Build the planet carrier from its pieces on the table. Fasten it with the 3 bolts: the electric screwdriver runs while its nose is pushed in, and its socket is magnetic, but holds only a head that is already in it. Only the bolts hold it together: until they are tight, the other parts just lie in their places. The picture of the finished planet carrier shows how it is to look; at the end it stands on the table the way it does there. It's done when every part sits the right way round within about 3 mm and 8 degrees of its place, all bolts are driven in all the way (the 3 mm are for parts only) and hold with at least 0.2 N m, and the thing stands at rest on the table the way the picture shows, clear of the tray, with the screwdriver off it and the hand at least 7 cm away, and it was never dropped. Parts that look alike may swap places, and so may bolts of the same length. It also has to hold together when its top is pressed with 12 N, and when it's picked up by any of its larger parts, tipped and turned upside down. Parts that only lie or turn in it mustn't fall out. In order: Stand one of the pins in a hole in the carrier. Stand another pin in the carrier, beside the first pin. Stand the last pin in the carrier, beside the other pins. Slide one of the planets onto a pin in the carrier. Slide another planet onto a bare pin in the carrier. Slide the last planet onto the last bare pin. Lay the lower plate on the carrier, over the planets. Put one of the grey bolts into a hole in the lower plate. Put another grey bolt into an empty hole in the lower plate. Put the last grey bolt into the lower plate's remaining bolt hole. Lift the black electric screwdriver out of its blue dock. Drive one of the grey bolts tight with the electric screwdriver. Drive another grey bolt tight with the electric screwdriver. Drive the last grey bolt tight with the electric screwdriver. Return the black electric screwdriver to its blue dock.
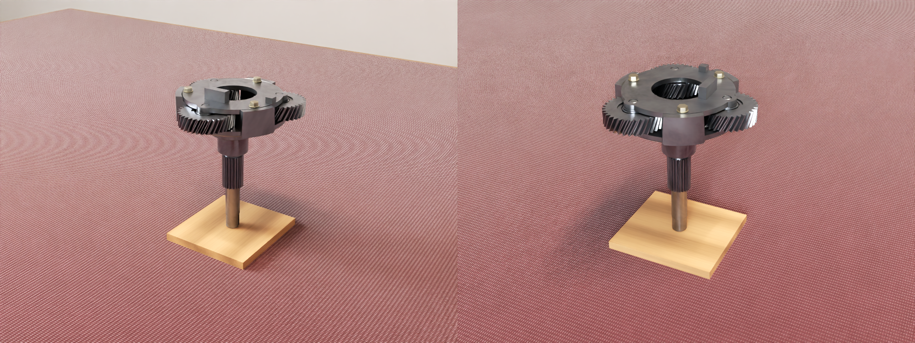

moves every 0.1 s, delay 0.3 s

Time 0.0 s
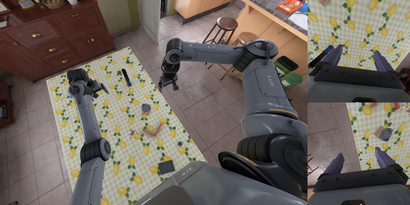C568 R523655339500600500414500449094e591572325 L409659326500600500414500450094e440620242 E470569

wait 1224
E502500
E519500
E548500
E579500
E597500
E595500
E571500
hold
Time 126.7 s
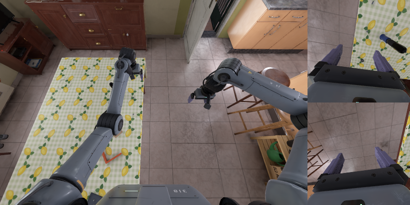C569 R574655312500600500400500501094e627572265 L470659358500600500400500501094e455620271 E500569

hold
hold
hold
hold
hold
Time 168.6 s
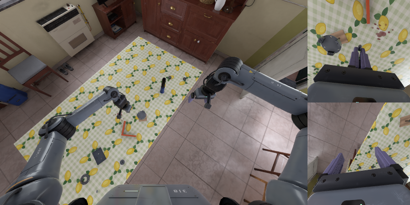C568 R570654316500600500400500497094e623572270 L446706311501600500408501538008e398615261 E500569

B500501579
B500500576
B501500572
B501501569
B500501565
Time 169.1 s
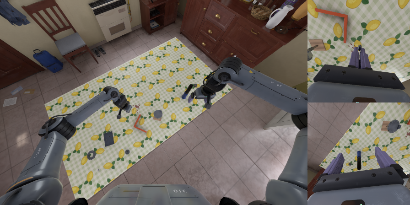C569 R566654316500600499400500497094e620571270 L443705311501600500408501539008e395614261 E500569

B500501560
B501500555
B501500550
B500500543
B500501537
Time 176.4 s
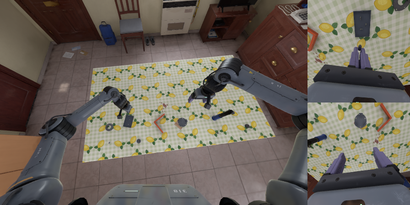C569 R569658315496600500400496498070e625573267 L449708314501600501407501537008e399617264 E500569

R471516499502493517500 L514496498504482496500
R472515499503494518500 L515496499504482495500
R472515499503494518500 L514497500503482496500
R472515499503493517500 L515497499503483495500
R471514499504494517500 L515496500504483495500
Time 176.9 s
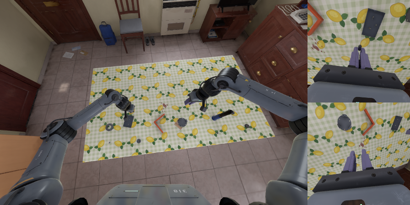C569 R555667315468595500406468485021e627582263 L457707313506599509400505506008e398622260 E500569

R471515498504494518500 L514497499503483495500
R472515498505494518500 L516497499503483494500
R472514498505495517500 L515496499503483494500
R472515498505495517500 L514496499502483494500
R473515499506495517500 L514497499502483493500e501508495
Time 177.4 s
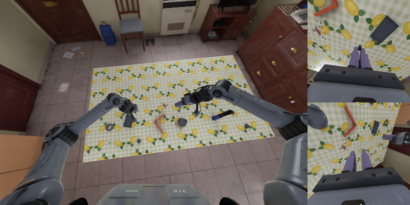C569 R541675314441581499422443473021e627590261 L464705313510598517404514477008e399625257 E500569

R473514499506496517500 L515497499502483493500
R474513499506497517500e487523500 L514496499502483493500
R474513499506497517500 L515495500502483493500
R474513499506497515500 L515496500502484492500e508516482
R474512499505498512500 L515497499502484492500e512522475
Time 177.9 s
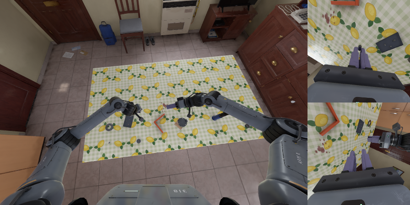C569 R524682313417555500450424459021e621604260 L473702313515595526421528445008e400630252 E500569

R476510499503499508500 L515497498502483492500e514523472
R482507499501500504500 L515495499502483491500e515521471
R489504500 L515496499501484491500e516519471
R494503500500500500500 L515496499501485491500e517517472
L515496499501484491500e516515472
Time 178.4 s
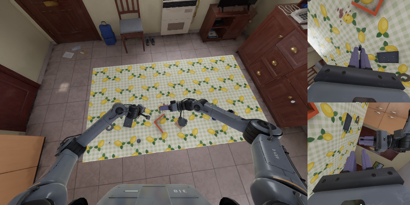C569 R510689313406535500470419450021e611615261 L482700312520592534448540424008e407641239 E500569

L514496499501484490500e516513473
L514496500501485490500e516511475
L514496500501485490500e517509476
L515495499501484490500
L514496498500486490500
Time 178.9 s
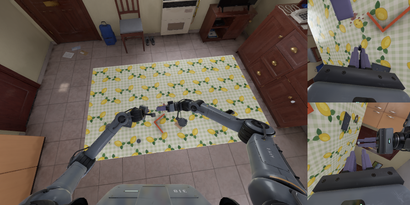C569 R508690312406535500470418450021e610616262 L490698312525587542481547414008e417649224 E500569

L511496500500488491500e509504489
L509497500500490493500e511504488
L507499499500494496500
L503499500501497498500e504501495
hold
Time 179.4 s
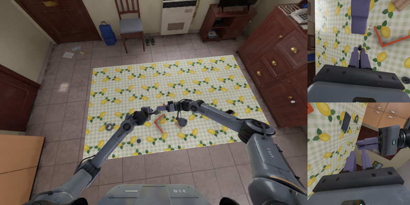C569 R508690313406535500470419450021e610616262 L496696312528583548510547413008e422651217 E500569

hold
hold
hold
hold
hold
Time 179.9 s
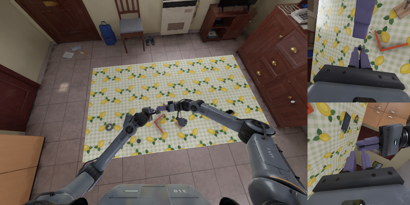C569 R508690312406535500470419450021e610616262 L498696311528582551518547414008e424652215 E500569

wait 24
R499500500
R497501500
R494502500
R491503500
R489504499
R488504499500499500500
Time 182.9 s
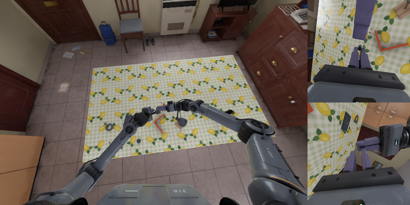C569 R507690312406535500470419450021e609617262 L498696311528582550517547414008e424652215 E500569

R490504499
R493502500
R497502500
hold
hold
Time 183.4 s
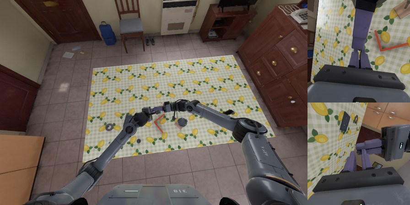C569 R502692312406535499471418450021e605619263 L498696312528582551517547414008e424652215 E500569

R500500500500500500480
hold
hold
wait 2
R500500500
hold
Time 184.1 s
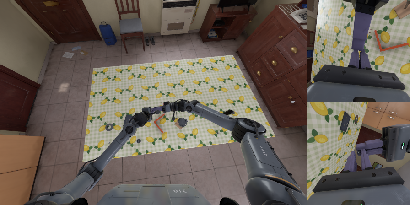C569 R501692312406535499470419450011e604619263 L498696311528582550517547414008e424652215 E500569

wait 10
L500500500500500500518
hold
hold
hold
hold
hold
hold
hold
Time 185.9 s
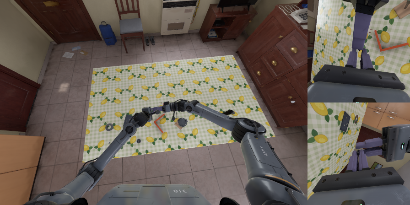C569 R501692312406535499470419450008e604619263 L498696312528582550517547414026e424652215 E500569

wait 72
L500499500
R503498500 L499497498
R507497500 L498495496
R514498500499500498500 L494493492500502501500
R520499499499501495500 L489493489500505503500
R524502498498501491500 L483499487500508506500
R527505497497501488500 L479505486500511508505e484496492
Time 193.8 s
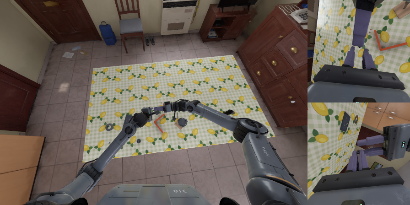C569 R503692312406535499470419450008e605618263 L497694310528582550517547414026e424652214 E500569

R527508496497501485500 L476510486500513509500
R526510495497502483500e513481503 L475512486500514510500
R527511494497502482500 L475514485500515510500
R528510495497502482500 L475514485500515510497
R527509495497502483500 L475514485499515510500
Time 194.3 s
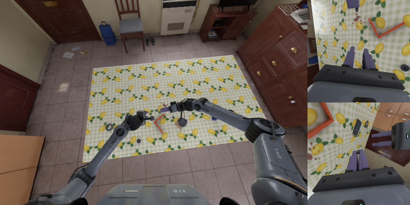C569 R517694311416555499452425455008e614611262 L486696303526585545494548413031e416650209 E500569

R527509495497503483500 L475513485499515510500
R528509495497503482500 L475514485499515509507e477490500
R528509495498503482500 L474514485499516508500
R528509496498503483500 L474513486499516508500
R529509495498504483500 L476513485499516508500
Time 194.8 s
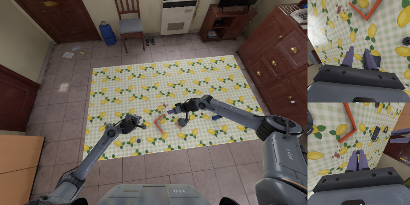C569 R534700307442581499425446463008e619602263 L471704293521590537457543421028e403645206 E500569

R529508495499504482500 L475513485499516508500
R528508495499503482500e496493508 L474513485499516508500
R528508495499503483500 L475513484498516508500
R528508496499504483500 L475512484498516507500
R526510496499504484500 L475512485498516507500
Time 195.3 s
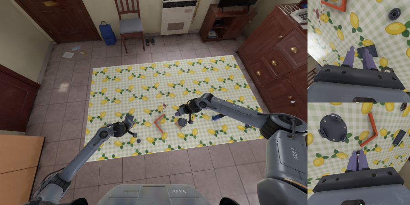C569 R550705305472596500409473469008e619598265 L457711285518594530428533438028e391638205 E500569

R522512497500503486500 L474513484498517507500
R516515497500502490500 L475513485498517506500e482484504
R509517498500502494500 L475514485498517506500
R503515499 L474514485498516506500
R501510499 L474514484497516506500
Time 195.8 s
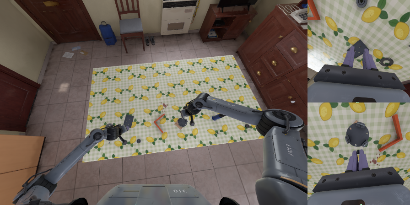C569 R563711303498600500403498475008e615599268 L443718276513597522409520464028e382630206 E500569

R500505500 L475513484497517505500
L475512485497517505500
R500500500 L474512485497517505500
L474513485497517504500
L475513485497517504500
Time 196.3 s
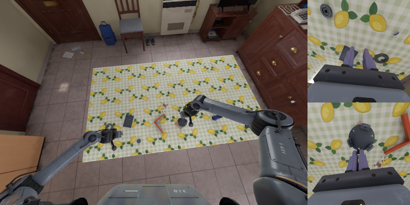C569 R564716303500600500403500476008e613602269 L430725268509599514401510491028e376624207 E500569

L475512485497517504500
L475512485497517504500
L475512485496517504500
L478512486496516503500
L480510488497513502500
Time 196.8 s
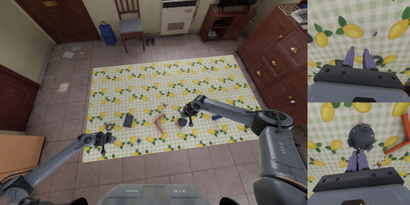C569 R564716302500600500403500476008e613602268 L416732260504600507403503524028e371619208 E500569

L485507491498509502500
L491504494498506501500
L497502498499503500500
hold
hold
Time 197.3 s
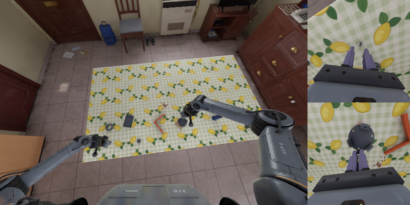C569 R564716302500600500403500476008e614602268 L405737253501600500412500547028e370616209 E500569

L500500500
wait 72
R500502500
R499504500
R499506500499500499500
R499507501
R499506500
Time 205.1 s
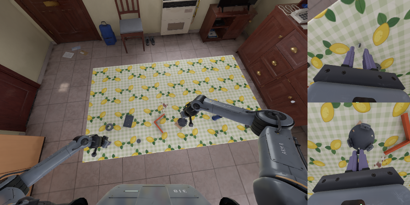C569 R564716302500600500403500476008e613602269 L405738253501600500412501548028e370616209 E500569

hold
hold
hold
hold
hold
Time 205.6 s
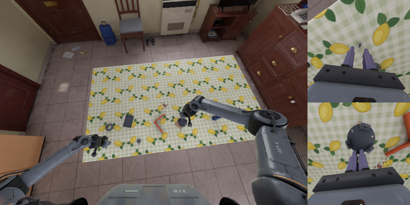C569 R564719302501600499403501476008e611604269 L405738253501600500412501548028e370616209 E500569

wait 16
R500501500
R500502500
R501502500e498498503
hold
hold
R500500501
hold
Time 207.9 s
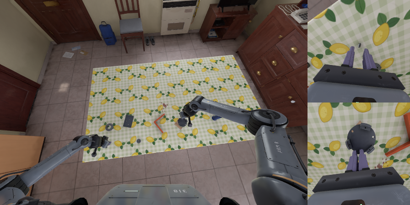C569 R564720303501600499403501476008e611603270 L405738253501600500412501548028e370616209 E500569

R499500500
hold
hold
R500501499
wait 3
R500500500
hold
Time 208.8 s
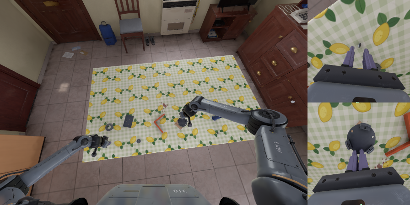C569 R564720302501600499403501476008e611603270 L405738253501600500412501548028e370616209 E500569

hold
R500501500
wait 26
R500500500500500500515
R500500500500500500504
hold
hold
hold
hold
hold
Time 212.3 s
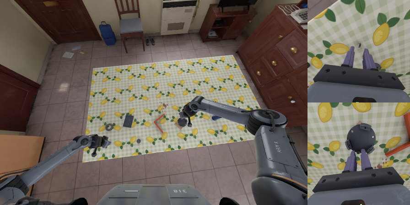C569 R564720303501600499403501476023e611604270 L405738253501600500412501548028e370616209 E500569

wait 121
L499500499500500500496
L498501498500501500500
L496504495500502500500
L494506492500504500506
L494508491500504500500
